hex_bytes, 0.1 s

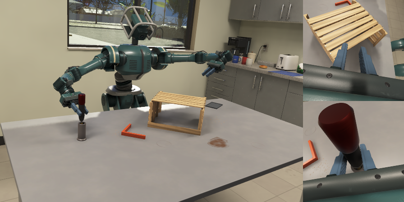R -299 444 1246, 68 48 -55, -63 0 -77, 29. L 376 291 1729, -70 58 -42, -51 0 86, 26. Base. Camera 589, 2 28 96, 100 -8 0

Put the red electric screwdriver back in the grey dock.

7EB7FF80E800800800FFC800800800800800800C2B800800800
